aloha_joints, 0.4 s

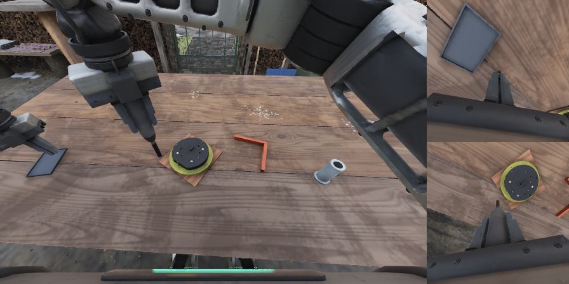R joints 105 -13 -83 75 -76 97 54, 344 150 246, 0 0 -100, 58 -81 0, 31. L joints 65 81 -72 73 -81 81 23, 400 540 69, 4 -17 -98, 54 -83 17, 2. Torso joints 343. Base. Head 0 50. Camera 117 0 452, 64 0 -77, 0 -100 0
[1.132, 1.410, -1.257, 1.268, -1.419, 1.420, 0.395, 0.02, 1.838, -0.233, -1.447, 1.303, -1.328, 1.699, 0.948, 0.28, 0.343, 0.000, 0.000, 0.000, 0.000, 0.874]

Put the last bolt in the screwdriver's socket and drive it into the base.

[1.071, 1.512, -1.211, 1.493, -1.125, 1.369, -0.005, 0.03, 1.840, -0.232, -1.446, 1.304, -1.327, 1.700, 0.949, 0.19, 0.343, 0.000, 0.000, 0.000, -0.001, 0.872]
